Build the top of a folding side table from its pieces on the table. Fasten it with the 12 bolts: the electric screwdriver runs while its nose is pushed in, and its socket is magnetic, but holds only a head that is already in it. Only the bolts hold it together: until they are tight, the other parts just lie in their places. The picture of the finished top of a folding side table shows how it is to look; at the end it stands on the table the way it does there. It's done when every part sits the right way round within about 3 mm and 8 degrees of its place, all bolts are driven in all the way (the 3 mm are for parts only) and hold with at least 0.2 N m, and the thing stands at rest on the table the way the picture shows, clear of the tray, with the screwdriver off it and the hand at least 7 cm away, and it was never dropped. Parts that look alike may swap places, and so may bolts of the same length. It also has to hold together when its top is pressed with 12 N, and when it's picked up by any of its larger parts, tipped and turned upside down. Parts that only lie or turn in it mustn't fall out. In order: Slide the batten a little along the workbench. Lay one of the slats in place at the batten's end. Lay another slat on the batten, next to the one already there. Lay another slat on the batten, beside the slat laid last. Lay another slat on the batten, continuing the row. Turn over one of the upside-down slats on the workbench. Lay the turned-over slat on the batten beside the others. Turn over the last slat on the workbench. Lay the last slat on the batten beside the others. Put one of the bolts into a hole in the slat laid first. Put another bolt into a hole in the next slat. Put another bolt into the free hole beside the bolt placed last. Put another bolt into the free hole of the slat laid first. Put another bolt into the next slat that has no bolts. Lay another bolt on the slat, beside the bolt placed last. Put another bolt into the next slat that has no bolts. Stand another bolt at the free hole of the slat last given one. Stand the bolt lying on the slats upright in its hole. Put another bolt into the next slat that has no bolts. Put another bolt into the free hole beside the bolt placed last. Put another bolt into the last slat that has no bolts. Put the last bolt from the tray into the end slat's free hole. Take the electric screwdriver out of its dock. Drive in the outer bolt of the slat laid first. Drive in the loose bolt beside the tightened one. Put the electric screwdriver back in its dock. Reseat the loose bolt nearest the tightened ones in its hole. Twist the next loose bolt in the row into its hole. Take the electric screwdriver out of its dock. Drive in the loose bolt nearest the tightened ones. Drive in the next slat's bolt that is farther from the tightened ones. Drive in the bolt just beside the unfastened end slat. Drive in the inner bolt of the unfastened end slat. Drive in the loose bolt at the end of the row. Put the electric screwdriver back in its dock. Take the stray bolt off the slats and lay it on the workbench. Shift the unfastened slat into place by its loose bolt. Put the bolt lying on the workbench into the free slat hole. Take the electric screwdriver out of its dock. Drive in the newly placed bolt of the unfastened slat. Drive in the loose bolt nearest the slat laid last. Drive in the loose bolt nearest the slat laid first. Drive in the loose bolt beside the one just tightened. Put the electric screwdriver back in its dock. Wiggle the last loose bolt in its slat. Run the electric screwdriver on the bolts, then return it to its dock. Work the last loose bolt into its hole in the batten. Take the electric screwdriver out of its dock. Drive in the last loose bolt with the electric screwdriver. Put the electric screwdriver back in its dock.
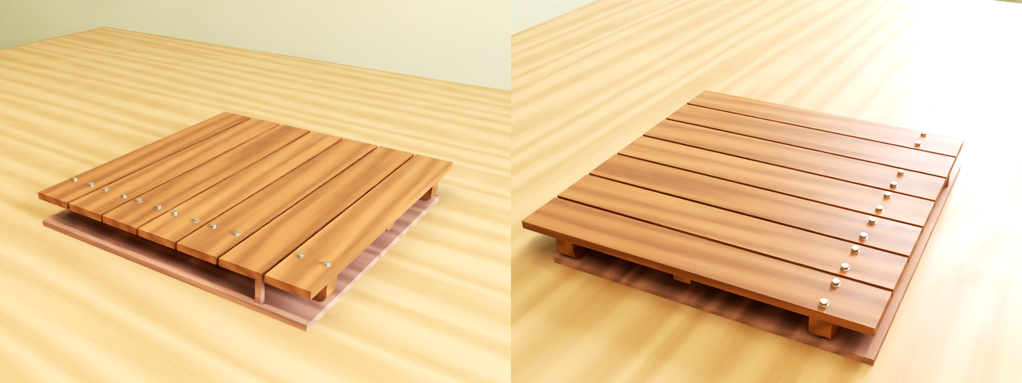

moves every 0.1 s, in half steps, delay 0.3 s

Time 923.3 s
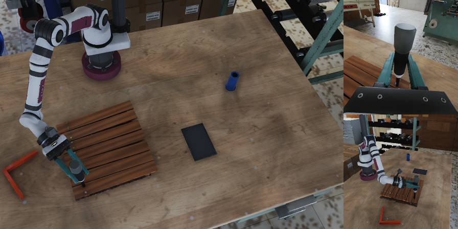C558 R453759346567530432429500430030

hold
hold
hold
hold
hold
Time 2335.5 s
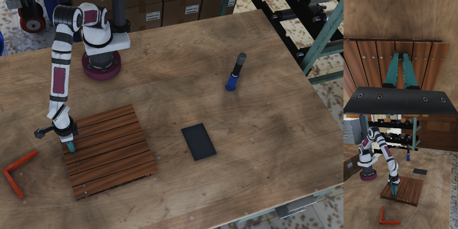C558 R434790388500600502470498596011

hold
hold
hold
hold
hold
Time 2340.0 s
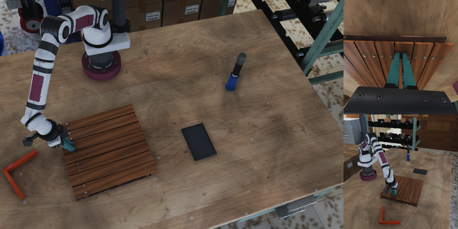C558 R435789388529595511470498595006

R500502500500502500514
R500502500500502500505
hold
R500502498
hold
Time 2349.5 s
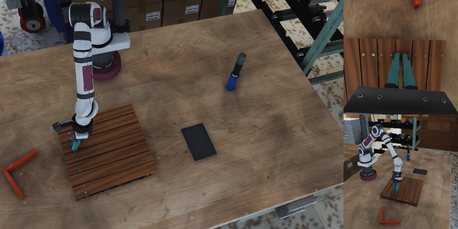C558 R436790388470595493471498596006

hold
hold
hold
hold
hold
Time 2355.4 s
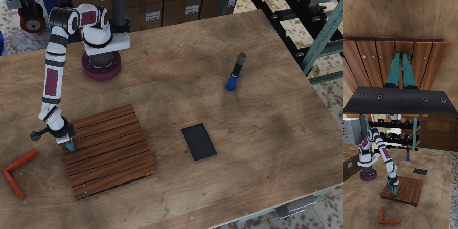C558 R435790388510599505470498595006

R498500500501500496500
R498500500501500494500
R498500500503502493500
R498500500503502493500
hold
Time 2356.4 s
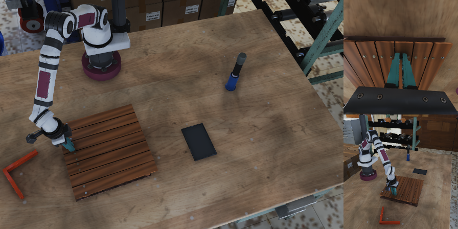C558 R435790388520598508470498596006

R498500500501500494500
R498500500503500493500
R498500500503500495500
R498500500501500496500
R498500500501500494500
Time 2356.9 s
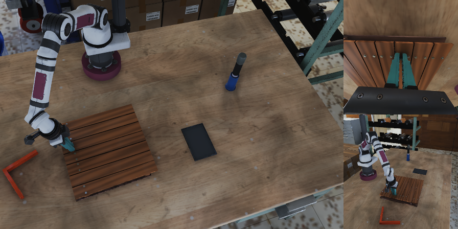C558 R435789388525596510470498595006

R498500500503500493500
hold
hold
hold
hold
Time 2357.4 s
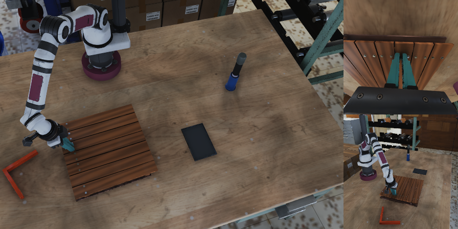C558 R435789388529595511470498595006

hold
R498500500500500500514
R500500500500500500505
hold
hold
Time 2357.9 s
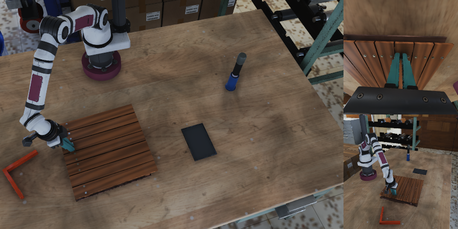C558 R435789388530595511470498595006

hold
hold
hold
hold
hold
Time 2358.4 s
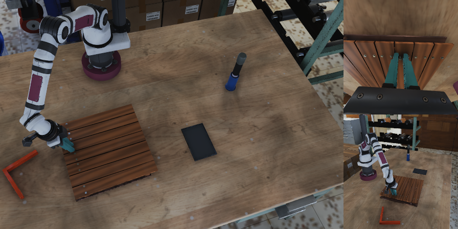C558 R435789388530595511470498595011

hold
hold
hold
R500500500499500504500
R500498500496500511500
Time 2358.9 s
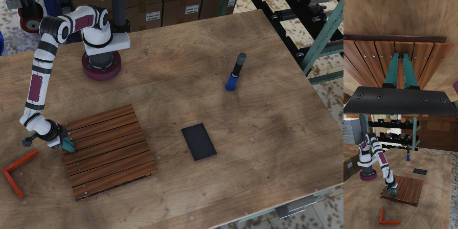C558 R435789388530595511470498595011

R500498500493500518500
R500500500494500523500
R500502500495500527500
R500502500493500528500
R500502500493500518500
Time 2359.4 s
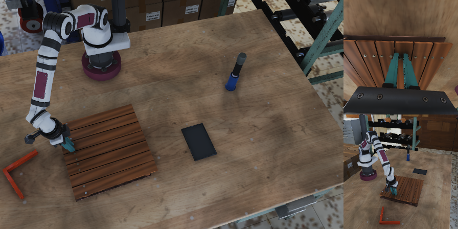C558 R435789388518598507470498595011

hold
hold
hold
hold
hold
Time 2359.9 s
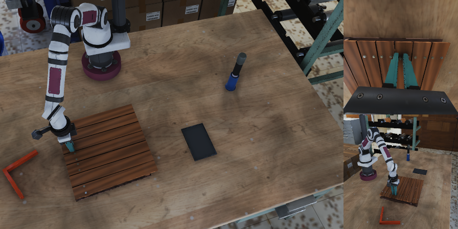C558 R434789388505600503470498596011

R502502502
R502502502500500502500
R506502501499500504500
R509500503499500506500
R509502503499500504500
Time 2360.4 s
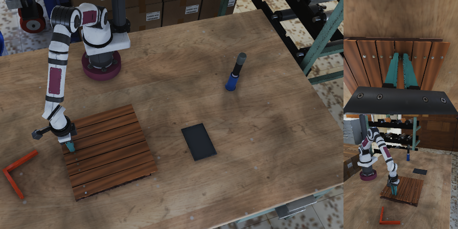C558 R435789388504600503471498596011

R506502501499500504500
hold
R500504500
hold
hold
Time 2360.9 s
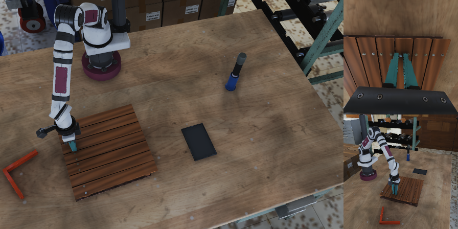C558 R436789388499600502471498596011

hold
hold
hold
hold
hold
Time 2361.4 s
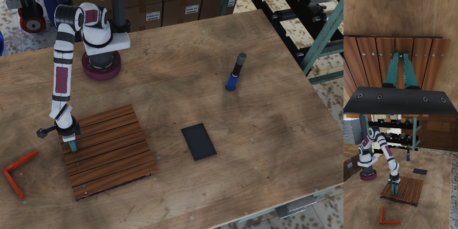C558 R436789388499600502471498596011

R500504502
hold
hold
hold
hold
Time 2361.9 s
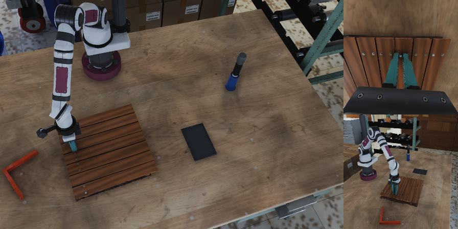C558 R436789389499600502471498596011

hold
R500504500500500500489
hold
hold
hold
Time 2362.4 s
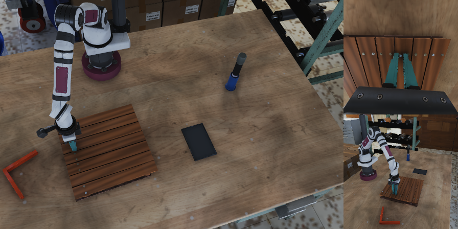C558 R436789389499600502470497596011

hold
hold
hold
hold
hold
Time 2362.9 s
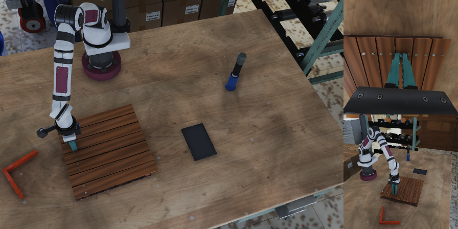C558 R436789388499600502470498595006

hold
hold
hold
R500504502498500502500
R500506502499500504500
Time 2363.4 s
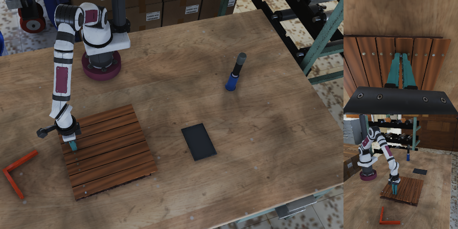C558 R436789388499600502470498595006

R500506502499500504500
R500506502499500506500
R500506502499500506500
R500506502499500504500
R500506502499502504500
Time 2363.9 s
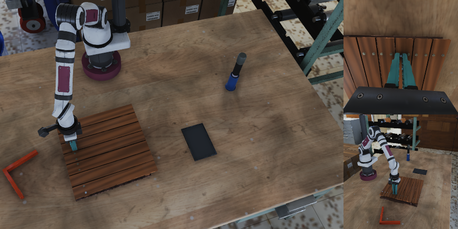C558 R436790388495600500470499595006

R500508502501502506500
R500508502501500504500
R500508502499500504500
R500508502499500504500
R500508502499500504500
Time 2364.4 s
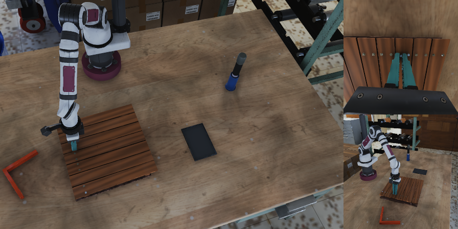C558 R436790388490600499471498596006

R500506502499500504500
R500506502501500506500
R500506502499500506500
R500506502499500506500
R500506502499500506500
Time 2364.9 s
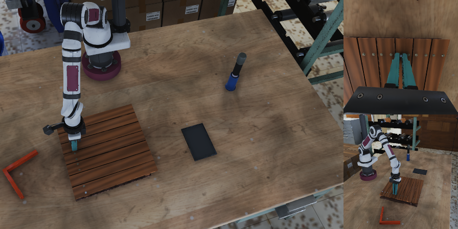C558 R436790388486599497471498596006

R500506502499500506500
R500506502499500506500
hold
R500506502499500506500
R500506502499500506500
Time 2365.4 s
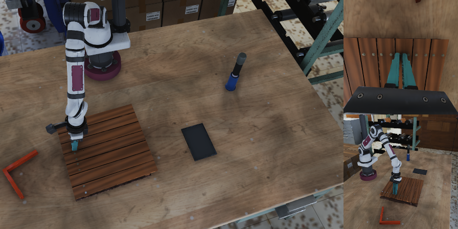C558 R436790388481598495471499596006

R500506502499500506500
R498506502499500506500
hold
R498506502501500506500
R498506502499500508500
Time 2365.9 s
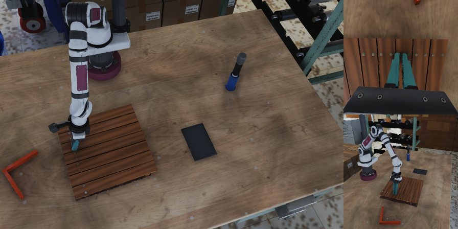C558 R436790388476597494471499596006

R498506502499500506500
R498506502499500504500
hold
R498506502501500504500
hold
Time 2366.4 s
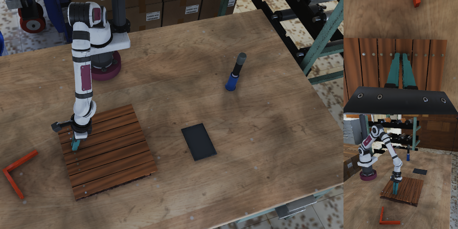C558 R436790388472596492471499596006

hold
hold
R498506502502500502515
R498506502502502500505
hold
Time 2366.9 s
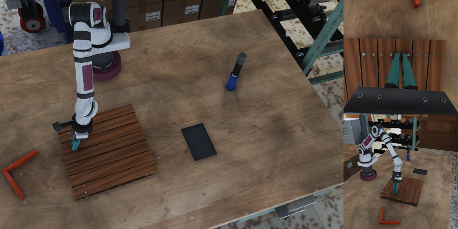C558 R436790388470595492471499596006

R500506500500500502500
hold
hold
R498506500
hold
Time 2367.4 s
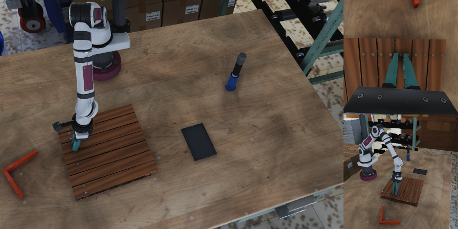C558 R436790389470595493471498596011

hold
hold
R498506500502500498500
R498504500503500493500
R498504500504500487500
R498504500507502481500
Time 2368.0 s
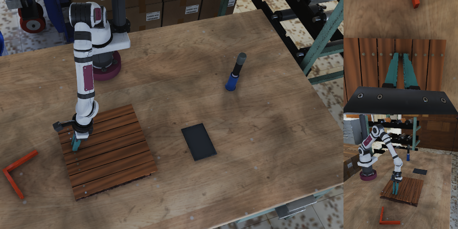C558 R436790389470595493471498596011

R498504500508502476500
R498502502508500474500
R498500502508500476500
R500500500
R500500502501500496500
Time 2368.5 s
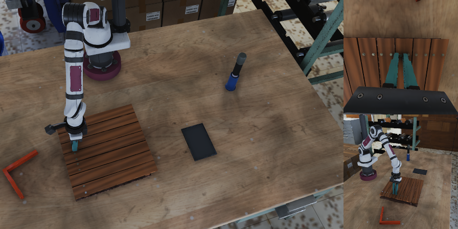C558 R436790389488599498471498596010

hold
hold
hold
R498500500
R496500499502500498500
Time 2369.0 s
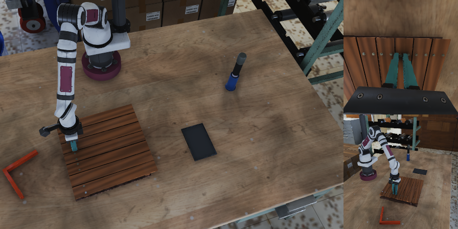C558 R436790389494600500471498596010

R494500499503500495500
R491498497503500493500
R493498497501500494500
R494500499501500496500
R496502499
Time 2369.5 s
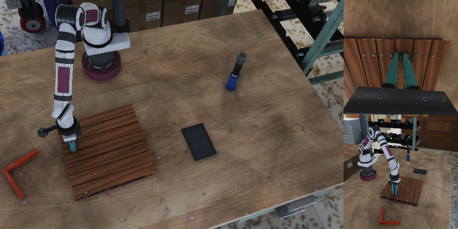C558 R435790388498600502471498596011

R498502500
hold
hold
hold
hold
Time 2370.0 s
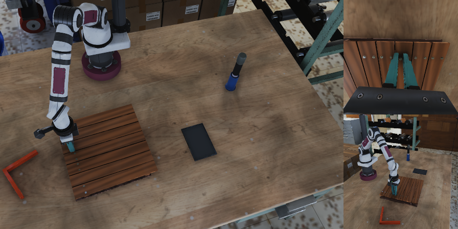C558 R434790388500600502471498596011

hold
hold
R500500500500500500489
hold
hold
hold
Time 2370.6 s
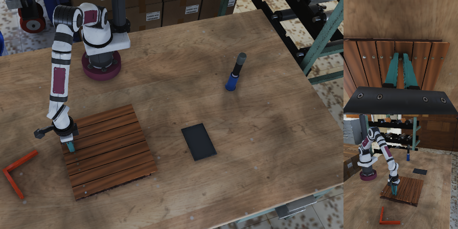C558 R434790388499600502471498596011

hold
hold
hold
hold
hold
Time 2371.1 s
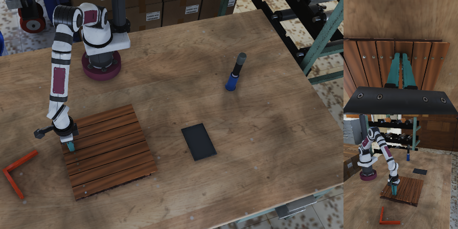C558 R434790388500600502470498596006

hold
hold
R500500500500500498500
R500502500501500496500
R500502500501500496500
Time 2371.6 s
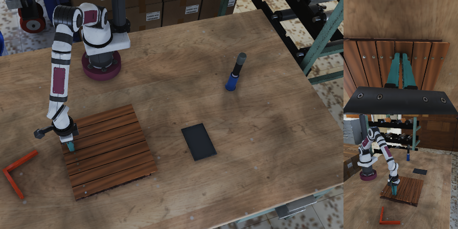C558 R434790388500600502471498596006

R500502500501500496500
R500504500501500494500
R500504500503500493500
R500504500503500493500
hold
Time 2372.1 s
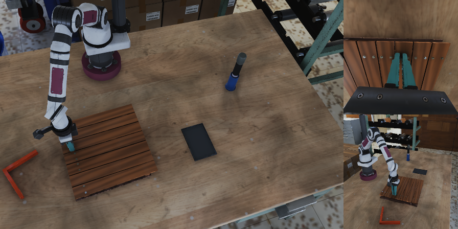C558 R434790388503600503470498595006

R500504500501500496500
R500502500501500494500
R500502500501500494500
R500502500503502493500
R500502500503500493500
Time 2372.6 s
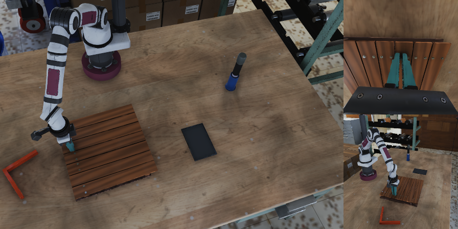C558 R435790388508600505470498595006

R500502500503500493500
R500502500503500493500
hold
R500502500501500494500
R500502500503502493500
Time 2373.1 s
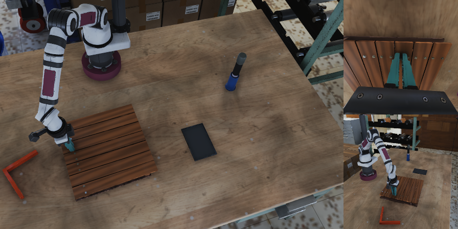C558 R435790388513599506470498595006

R500502500503502493500
R500502500503500493500
R500502498501500494500
R500502498501500494500
R500502498501500494500
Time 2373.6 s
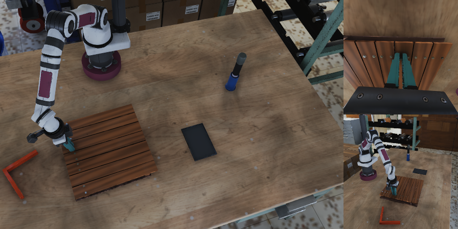C558 R435790388518598508470498595006

R500502498503500493500
R500502498503500493500
R500502498501500494500
R500502500501502494500
R500502500501502494500
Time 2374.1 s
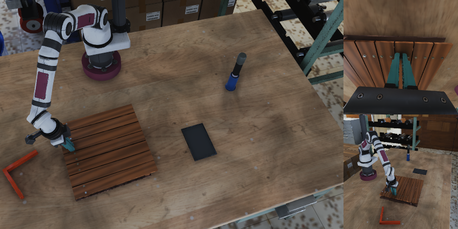C558 R435790388523597509470498595006

R500502500503500493500
R500502500503500493500
hold
hold
hold
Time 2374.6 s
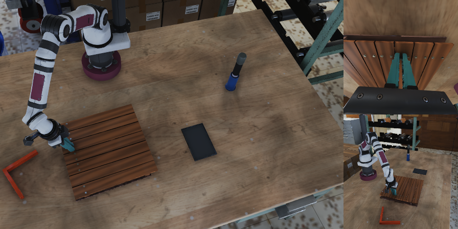C558 R435789388528595511470498595006

hold
hold
R500502500500500500514
R500502500500500500504
hold
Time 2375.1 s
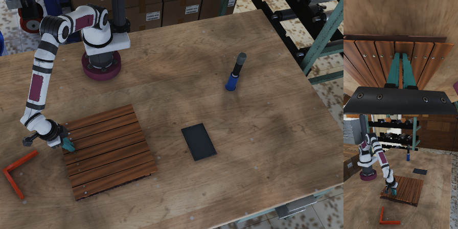C558 R435789388529595511470498595006

hold
R500502502
hold
hold
hold
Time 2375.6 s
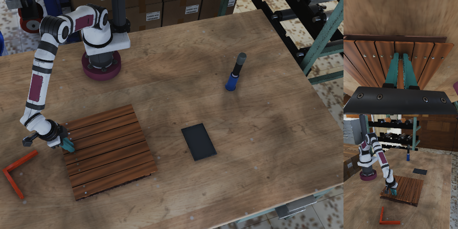C558 R435789388529595511470498595010

hold
hold
R500502500500500502500
R500500500499500506500
R500500500496500513500
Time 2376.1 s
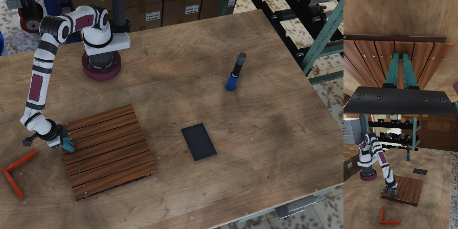C558 R435789388529595511470498595010

R500500500494500521500
R500500502492500526500
R500500502492500526500
R500500500494500521500
R500500500498500513500
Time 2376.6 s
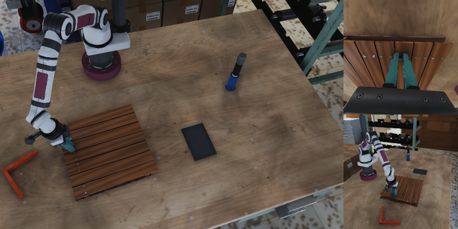C558 R435790388517598507470498595010

hold
R500500502500500500500
hold
hold
R500500500500500500505
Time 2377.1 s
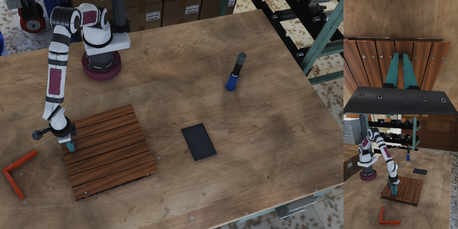C558 R435790388505600504471498596010

R500498500
R502496502500500502504
R503496504501500506500
R504494501499500506500
R504488501497500507500
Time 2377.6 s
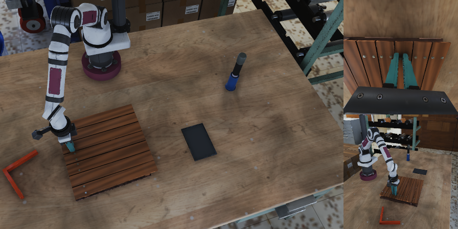C558 R435789388505600503471499596014

R502484502
R500484502
R500488500
R500492498
hold
